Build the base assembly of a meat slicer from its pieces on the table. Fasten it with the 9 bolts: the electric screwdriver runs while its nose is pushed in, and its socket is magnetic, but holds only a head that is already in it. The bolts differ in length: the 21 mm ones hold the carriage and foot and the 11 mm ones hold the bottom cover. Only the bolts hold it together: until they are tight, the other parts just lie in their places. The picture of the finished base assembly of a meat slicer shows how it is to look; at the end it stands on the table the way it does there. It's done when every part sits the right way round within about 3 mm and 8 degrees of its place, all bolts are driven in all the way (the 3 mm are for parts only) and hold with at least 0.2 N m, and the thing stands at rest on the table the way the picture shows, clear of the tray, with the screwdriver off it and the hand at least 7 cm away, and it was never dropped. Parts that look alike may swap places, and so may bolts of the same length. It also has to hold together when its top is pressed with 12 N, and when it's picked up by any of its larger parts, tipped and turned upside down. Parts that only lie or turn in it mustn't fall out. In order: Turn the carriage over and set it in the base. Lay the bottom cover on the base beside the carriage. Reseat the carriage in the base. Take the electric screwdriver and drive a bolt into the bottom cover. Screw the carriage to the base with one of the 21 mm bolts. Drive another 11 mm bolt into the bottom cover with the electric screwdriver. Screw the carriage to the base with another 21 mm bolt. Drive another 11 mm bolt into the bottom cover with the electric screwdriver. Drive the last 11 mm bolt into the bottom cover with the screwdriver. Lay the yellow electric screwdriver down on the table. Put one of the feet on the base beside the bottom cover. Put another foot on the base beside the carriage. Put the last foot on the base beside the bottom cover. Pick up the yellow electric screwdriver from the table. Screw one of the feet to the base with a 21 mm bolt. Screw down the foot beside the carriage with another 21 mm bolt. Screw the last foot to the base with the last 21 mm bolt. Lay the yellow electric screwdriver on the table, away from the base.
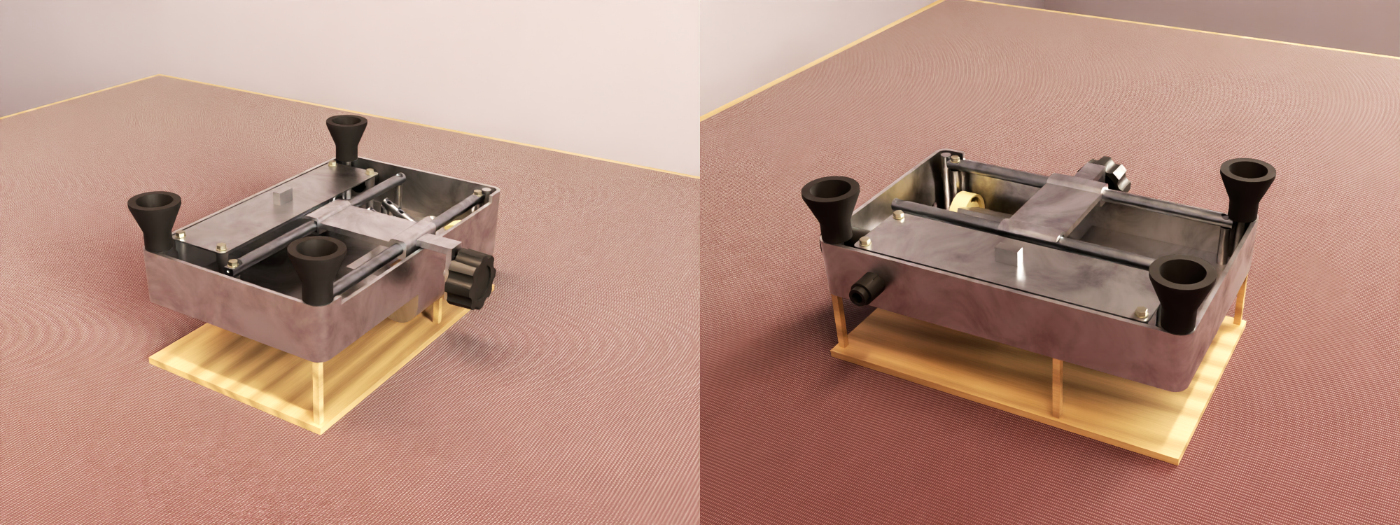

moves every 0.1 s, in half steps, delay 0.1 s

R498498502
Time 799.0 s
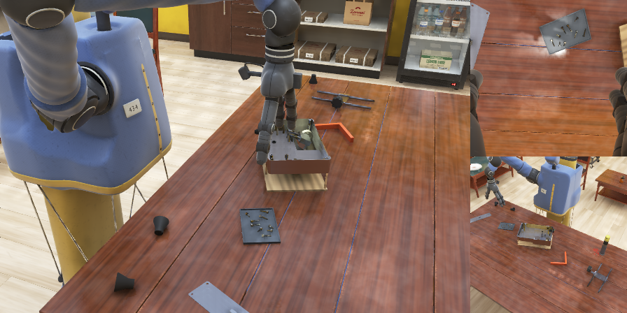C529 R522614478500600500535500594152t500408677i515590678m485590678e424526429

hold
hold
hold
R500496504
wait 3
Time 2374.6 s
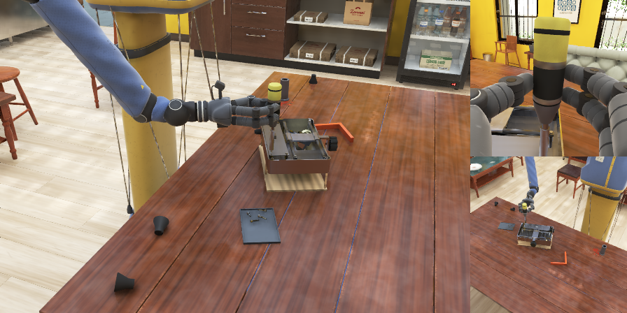C529 R525626545600498506506499400031t500472676i515526678m485526677e387533519

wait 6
Ri500484494
hold
hold
Ri500484495m500486496
hold
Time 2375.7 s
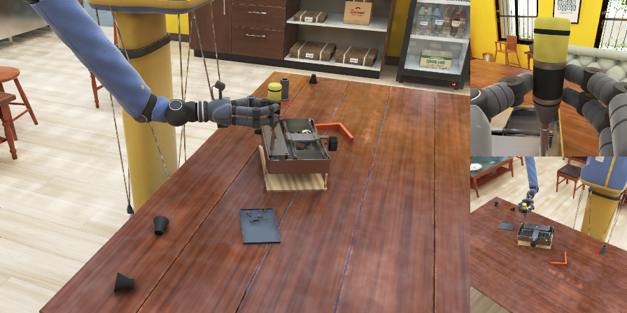C529 R525626545600498506506499400031t500472676i515526677m485526677e387533519

hold
hold
Rm500485495
hold
hold
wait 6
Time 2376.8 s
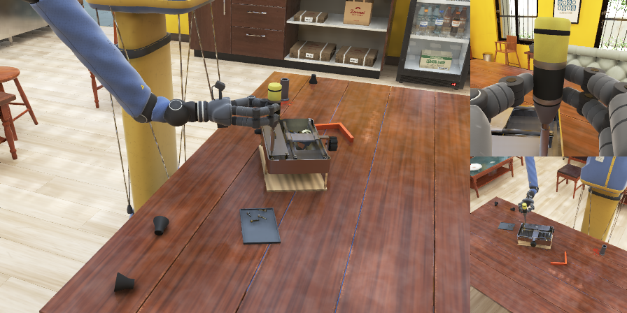C529 R525626545600498506506499400031t500473676i515526678m485526678e387533519

hold
hold
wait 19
R500500502
R500506502
R498510504
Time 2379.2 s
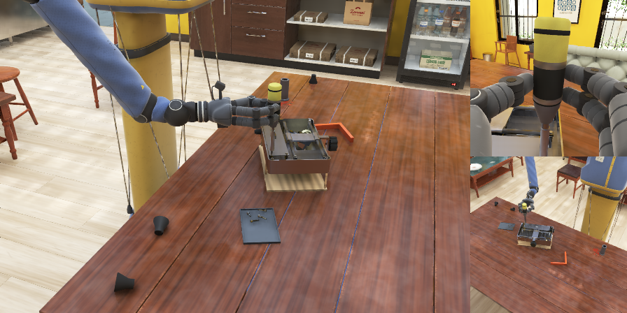C529 R525626545600498506506499400031t500473676i515526678m485526678e387534519

R498496502
hold
hold
R500496504
hold
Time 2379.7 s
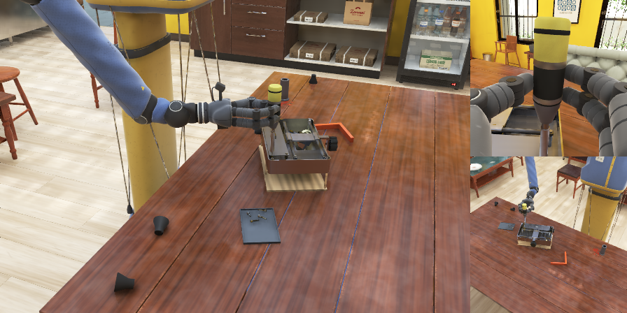C529 R525626545600498506506499400031t500473676i515526678m485526678e387534519

hold
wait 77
R498494502
R498492502
hold
R498494504
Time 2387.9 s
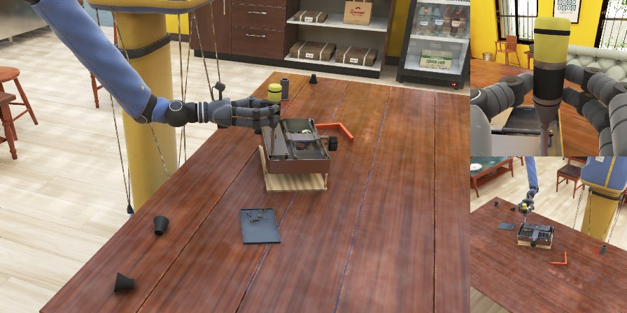C529 R525626545600498506506499400031t500473676i515526678m485526678e387534519

R496494504
hold
hold
R500496504
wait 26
R498498502
R498502502
